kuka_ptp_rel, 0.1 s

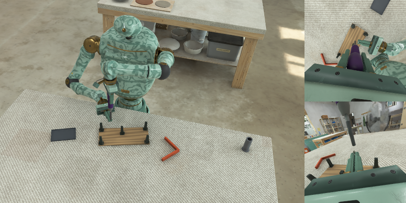R joints 28 29 -58 119 -26 -38 -107, 497 0 131, 82 57 -4, 57 -82 0, 2. L joints 119 10 -88 77 -116 121 -29, 522 14 310, 1 -1 -100, -82 -57 0, 35. Torso joints 256. Base. Camera 1794 446 1441, -75 -12 -65, -21 98 7

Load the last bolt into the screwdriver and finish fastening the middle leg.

R: PTP_REL {A1 0.09, A2 -0.12, A3 0.00, A4 -0.24, A5 -0.05, A6 0.11, A7 0.02}
R: GRIP(0.5)
L: PTP_REL {A1 -0.01, A2 -0.01, A3 -0.01, A4 -0.05, A5 0.00, A6 -0.01, A7 -0.03}
L: GRIP(25.0)
